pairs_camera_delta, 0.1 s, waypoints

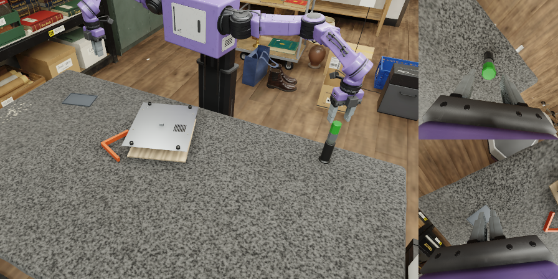R -528 -415 1530, -1 76 65, 80 40 -45, 12. L 480 -80 1184, -2 75 66, 99 -10 14, 56. Base. Camera 919, 1 -76 -65

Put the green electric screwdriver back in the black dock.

R: position x=+0 y=+0 z=+1 rotation rx=-0.1 ry=+0.3 rz=+0.0 | L: position x=+1 y=-26 z=-24 rotation rx=+0.2 ry=-0.1 rz=-0.1 | base forward=+0 left=+0 turn_left=-0.1
